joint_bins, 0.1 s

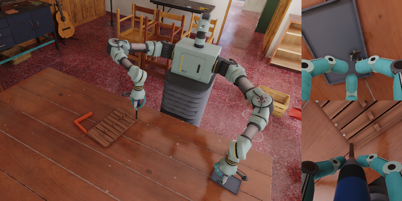R joints 103 46 -109 119 -115 93 28, 433 -217 129, 0 -1 -100, -96 -27 0, 21, tips 0 -18 146, 17 8 146, -16 8 146. L joints 95 42 -124 64 -93 76 2, 584 396 31, 0 0 -100, 99 12 0, 14, tips 0 15 133, 13 -7 133, -13 -8 132. Torso joints 312. Base. Camera 1289 244 997, -71 -30 -64, -45 89 8

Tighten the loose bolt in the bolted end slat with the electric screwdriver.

127 128 128 127 128 127 128 11 128 128 128 128 128 128 128 128 128 128 128 128 128 128 128 128 24 128 128 128 128 128 128 128 128 128 128 128 128 128
